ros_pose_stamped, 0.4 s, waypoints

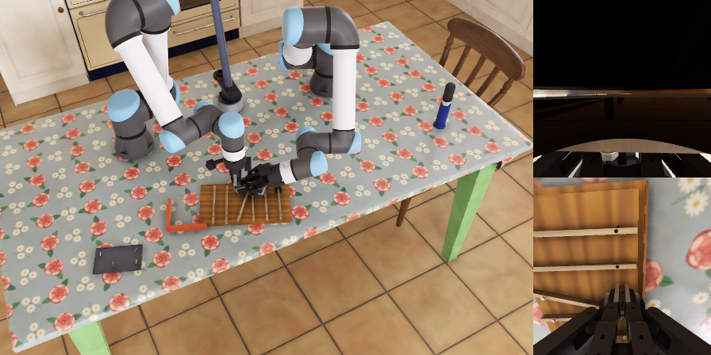R 448 -158 802, 0 1 -100, -91 43 0, 4. L 456 -139 798, -39 -84 -38, 91 -42 0, 30. Camera 1603 -565 2151, -62 28 -73, 42 91 -1
right_pose: {position: {x: 0.4477, y: -0.1575, z: 0.8022}, orientation: {x: -0.536, y: 0.844, z: 0.001, w: 0.004}}
right_gripper: {position: 0.0043}
left_pose: {position: {x: 0.4563, y: -0.1390, z: 0.7978}, orientation: {x: 0.700, y: 0.445, z: -0.470, w: 0.302}}
left_gripper: {position: 0.0296}

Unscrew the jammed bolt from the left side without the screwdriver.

right_pose: {position: {x: 0.4485, y: -0.1574, z: 0.7981}, orientation: {x: -0.535, y: 0.845, z: 0.001, w: 0.004}}
right_gripper: {position: 0.0004}
left_pose: {position: {x: 0.4556, y: -0.1392, z: 0.7978}, orientation: {x: 0.701, y: 0.444, z: -0.470, w: 0.302}}
left_gripper: {position: 0.0196}
